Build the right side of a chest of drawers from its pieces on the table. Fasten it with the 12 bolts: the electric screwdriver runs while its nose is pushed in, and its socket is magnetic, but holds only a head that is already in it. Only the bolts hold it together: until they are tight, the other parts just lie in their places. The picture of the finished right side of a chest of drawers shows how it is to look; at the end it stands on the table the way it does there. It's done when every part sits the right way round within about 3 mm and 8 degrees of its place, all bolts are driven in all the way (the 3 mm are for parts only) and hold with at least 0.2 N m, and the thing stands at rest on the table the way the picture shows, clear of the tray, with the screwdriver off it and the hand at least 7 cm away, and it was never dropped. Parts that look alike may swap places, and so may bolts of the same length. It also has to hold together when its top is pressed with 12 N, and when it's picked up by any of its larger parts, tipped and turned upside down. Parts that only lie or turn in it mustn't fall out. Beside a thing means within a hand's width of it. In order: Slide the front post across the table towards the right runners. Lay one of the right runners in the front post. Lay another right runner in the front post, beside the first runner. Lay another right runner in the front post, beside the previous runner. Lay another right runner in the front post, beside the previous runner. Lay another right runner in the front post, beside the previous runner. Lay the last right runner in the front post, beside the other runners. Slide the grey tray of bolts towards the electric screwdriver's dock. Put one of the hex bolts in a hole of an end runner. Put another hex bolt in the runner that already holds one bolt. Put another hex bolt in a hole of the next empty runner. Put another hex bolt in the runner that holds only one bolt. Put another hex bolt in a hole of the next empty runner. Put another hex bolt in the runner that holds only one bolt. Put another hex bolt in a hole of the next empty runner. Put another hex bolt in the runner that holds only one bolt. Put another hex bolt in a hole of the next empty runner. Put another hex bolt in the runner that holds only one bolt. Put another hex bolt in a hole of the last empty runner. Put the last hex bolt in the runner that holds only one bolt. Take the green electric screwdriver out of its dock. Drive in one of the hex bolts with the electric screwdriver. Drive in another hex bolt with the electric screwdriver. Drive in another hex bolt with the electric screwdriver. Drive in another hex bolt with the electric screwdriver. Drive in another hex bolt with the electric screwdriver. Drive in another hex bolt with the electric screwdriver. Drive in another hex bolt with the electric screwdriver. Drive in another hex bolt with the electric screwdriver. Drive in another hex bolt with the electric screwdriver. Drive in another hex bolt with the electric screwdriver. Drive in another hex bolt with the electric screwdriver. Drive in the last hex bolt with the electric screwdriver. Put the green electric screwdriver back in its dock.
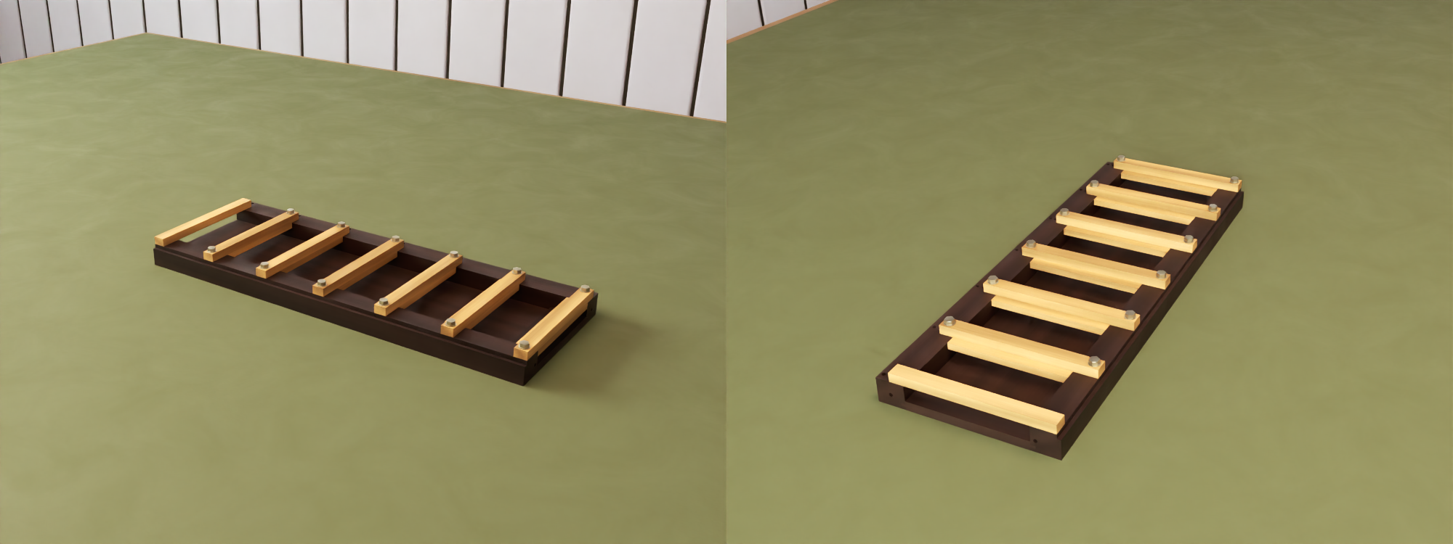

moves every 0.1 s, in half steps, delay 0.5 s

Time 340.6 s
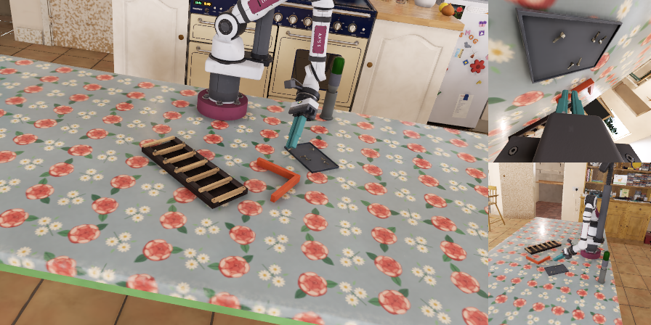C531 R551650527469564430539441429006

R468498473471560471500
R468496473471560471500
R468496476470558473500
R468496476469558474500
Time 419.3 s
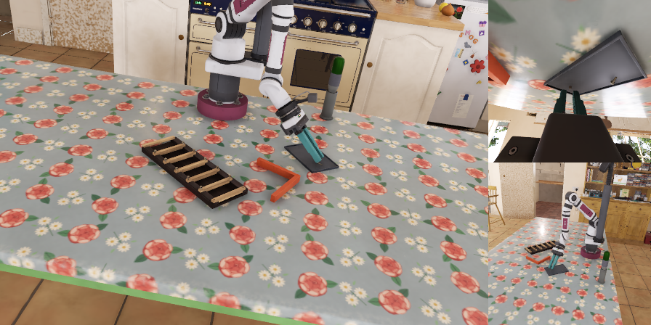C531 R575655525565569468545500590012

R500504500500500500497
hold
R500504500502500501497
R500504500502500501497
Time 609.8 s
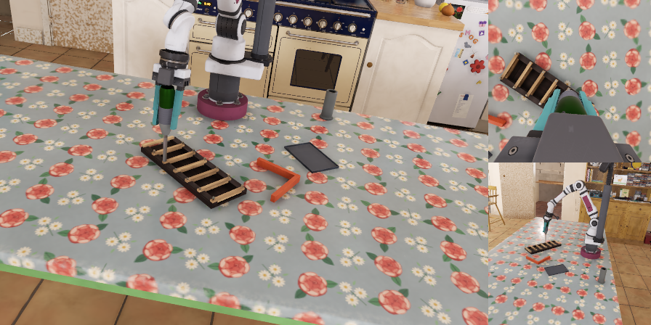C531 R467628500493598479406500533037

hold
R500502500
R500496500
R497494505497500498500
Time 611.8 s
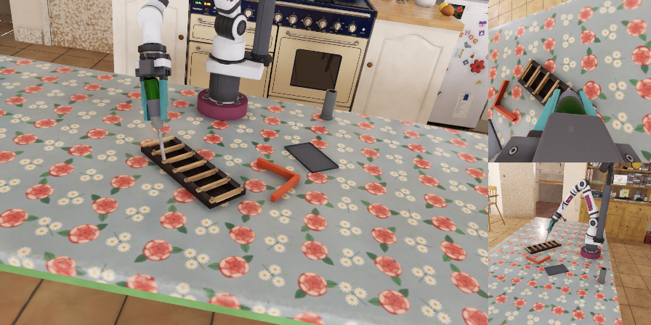C531 R460628508516586452410532529037

R497464498511500502500
R493472496518500505500
R492482494525502510500
R495488494526504515500
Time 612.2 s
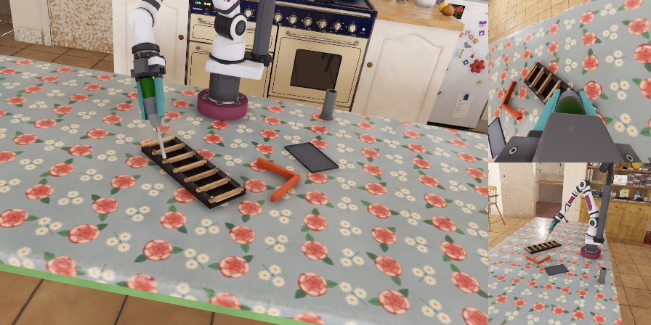C531 R458627510521582446412540526037

R497490493525506520500
R501492496523506520500
R502494497521508522500
R503500499517508521500
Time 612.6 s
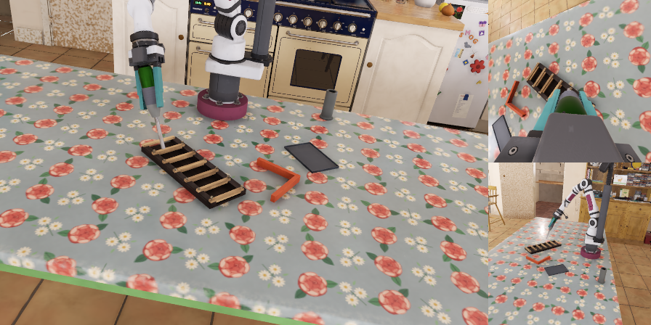C531 R457621509519587455411535530036

R504506501511506520500
R504512501507504512500
R503518499
R500516500502500501500
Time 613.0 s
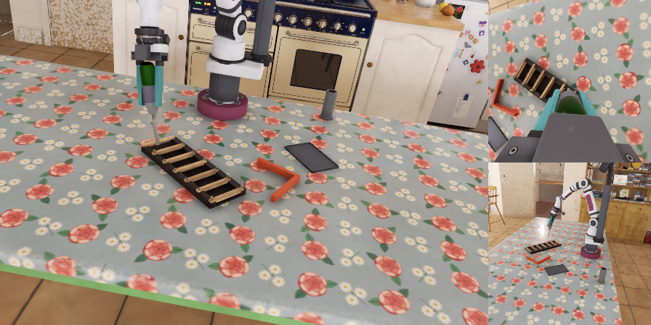C531 R457619508503596472409514539037

hold
hold
hold
hold
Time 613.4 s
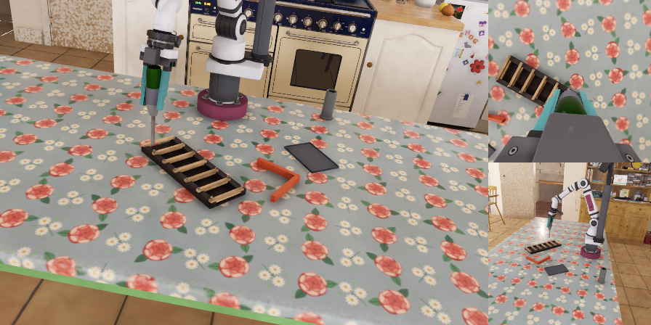C531 R457621508490597480410500543037

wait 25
R502498504
R503502507
R504504508
R505504511
R503504507
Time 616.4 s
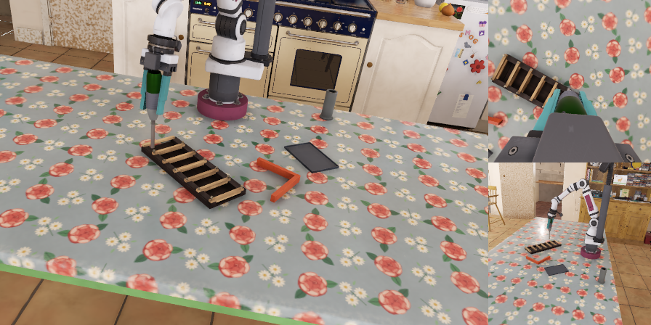C531 R457623508490598480410499543037

R501504503
R500504500
R500504500
R498502499
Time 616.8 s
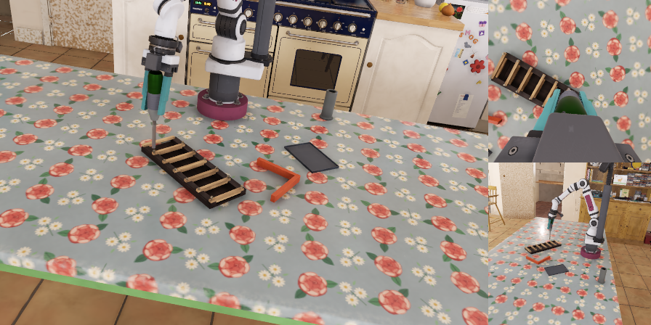C531 R458624510490597480410499543037

R500502500
R500502500
R500502500
R500504500
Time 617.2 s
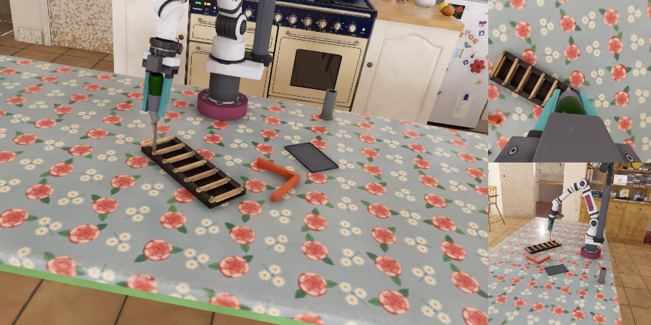C531 R458625510490598480410500543037

hold
R500504500
R500506500
hold
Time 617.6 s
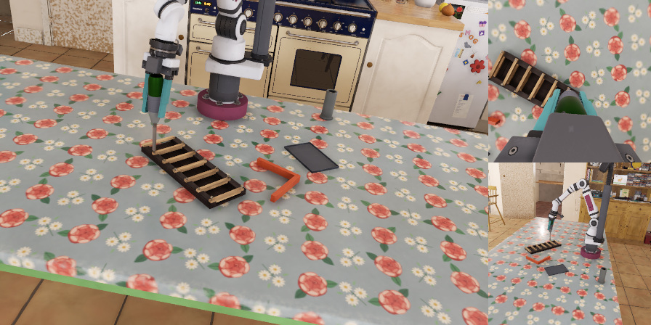C531 R458626510490598480410500543037

R500506500
hold
R500506500
hold
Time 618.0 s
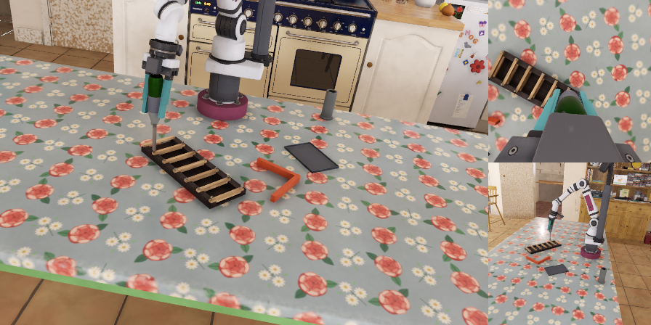C531 R458626510490598480410499543037

hold
R500504500
hold
hold
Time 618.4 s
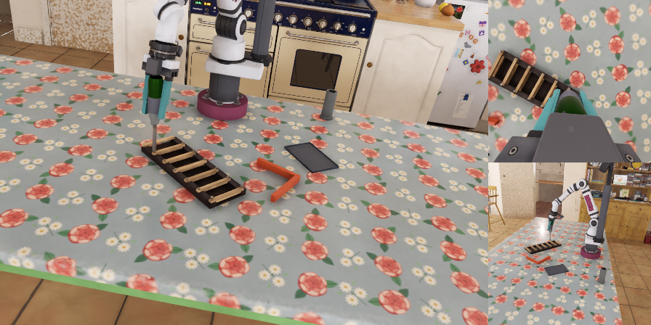C531 R458627510490598480410500543037

hold
hold
hold
hold
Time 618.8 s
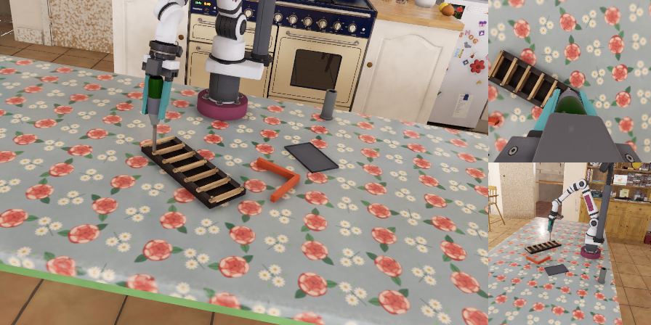C531 R458627510490598480410500543037

hold
hold
hold
hold
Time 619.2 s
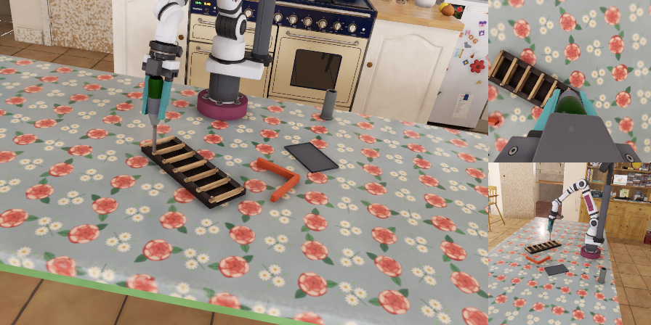C531 R458627510490598480410500543037

hold
hold
hold
hold
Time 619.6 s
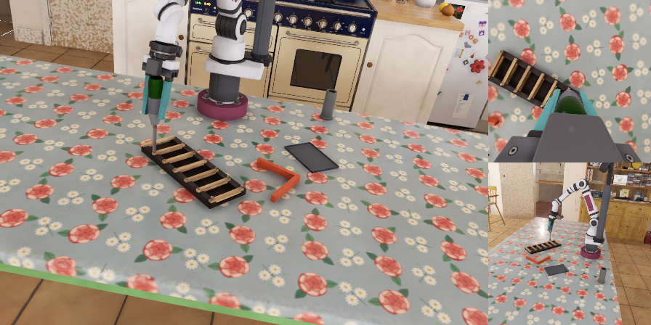C531 R458627510490598480410500543037

hold
hold
hold
hold
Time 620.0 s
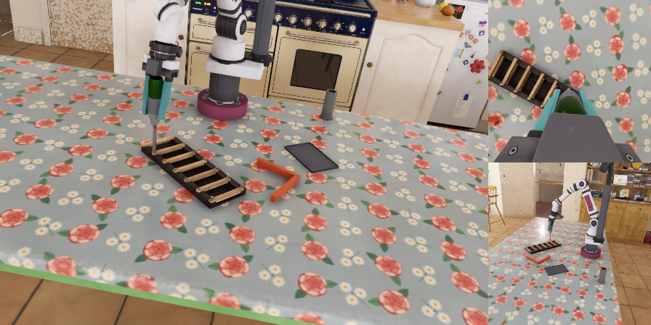C531 R458627510490598480410500543037

hold
hold
R500504500
R500506500
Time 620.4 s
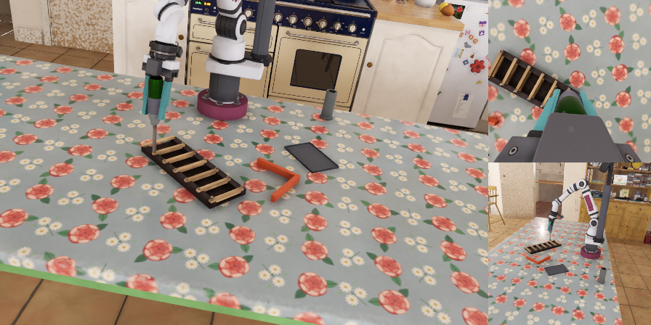C531 R458627510490598480410500543037

hold
R500506500
hold
hold
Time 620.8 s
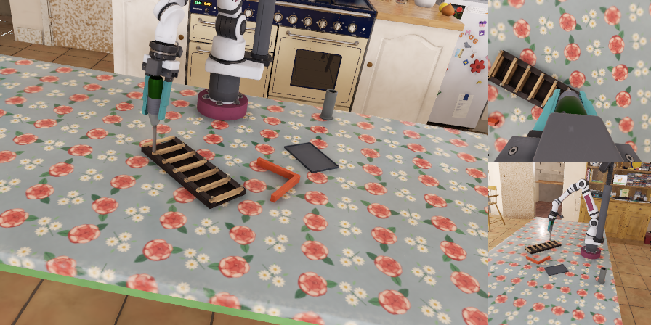C531 R458627510490598480410500543037

hold
hold
R500506500
hold
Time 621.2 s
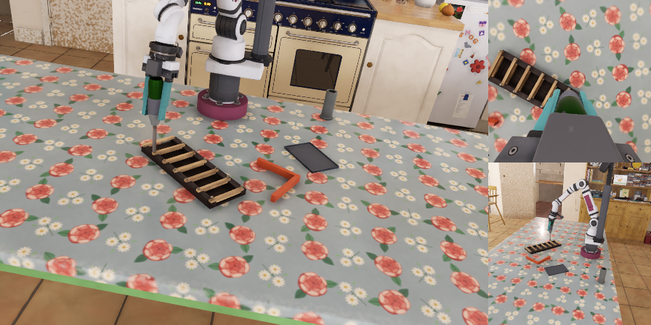C531 R458627510490598480410500543037

hold
hold
hold
R500506500
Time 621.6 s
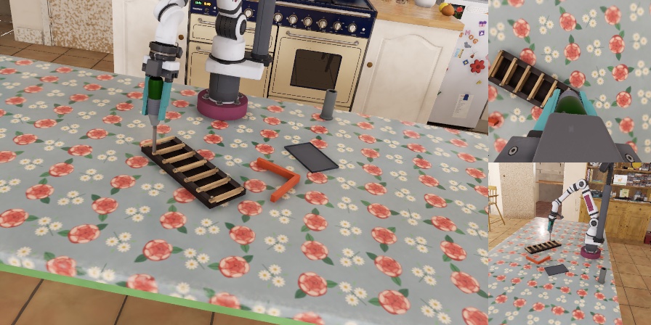C531 R458628510490598480410500543037

hold
hold
hold
hold
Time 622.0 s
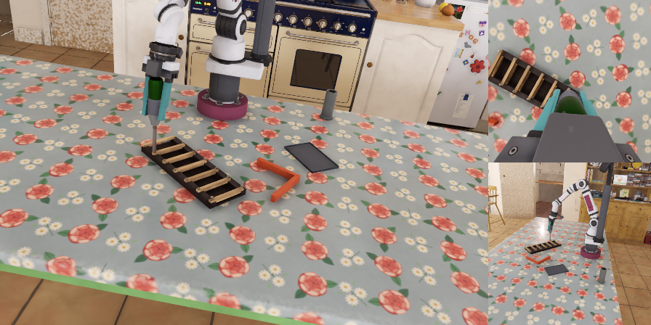C531 R458628510490598480410500543037

R500506500
hold
hold
hold
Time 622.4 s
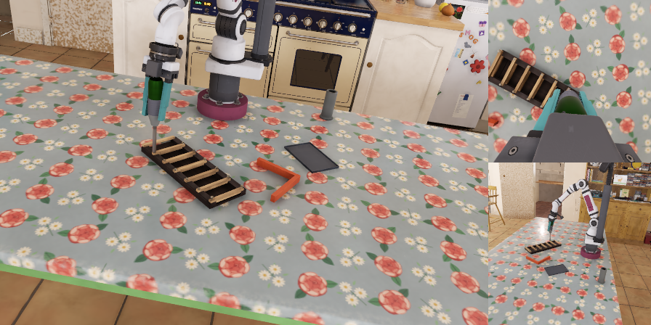C531 R458628510490598480410500543037

R500506500
hold
hold
hold
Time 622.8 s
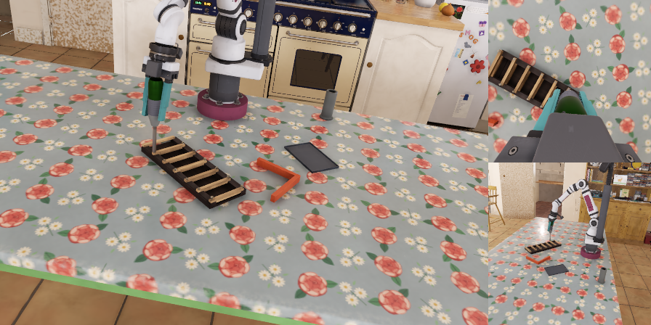C531 R458628510490598480410500543037

R500506500
hold
hold
R500506500
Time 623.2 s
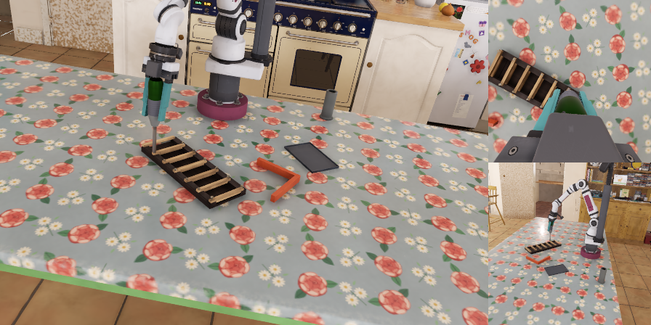C531 R458628510490598480410500543037

hold
hold
hold
hold
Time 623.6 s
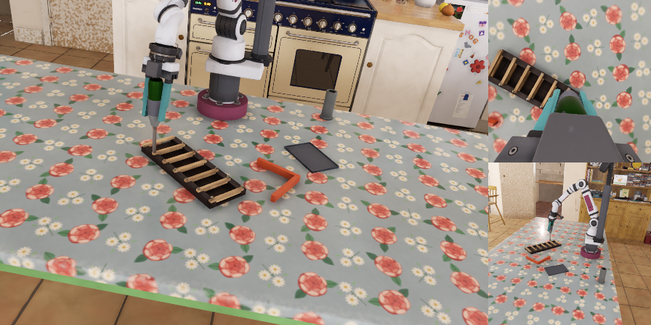C531 R458628510490598480410500543037

hold
hold
hold
hold
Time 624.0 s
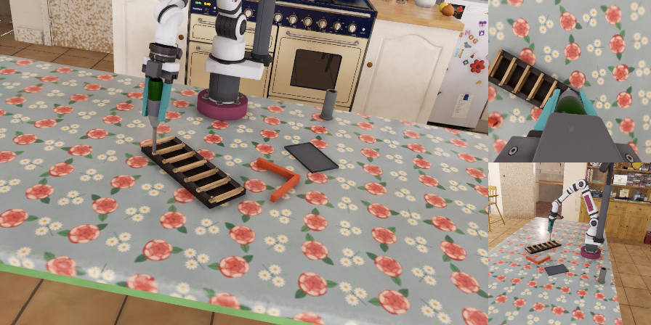C531 R458628510490598480410500543037

hold
hold
hold
hold
